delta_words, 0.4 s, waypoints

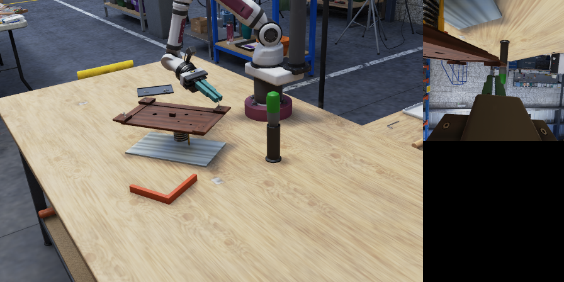R -14 510 1305, 59 29 -75, 79 -3 62, 6. Camera 667, -3 45 89, 100 6 0

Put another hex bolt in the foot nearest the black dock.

R left 1 down 4 near 2 tipaway 0 close 6
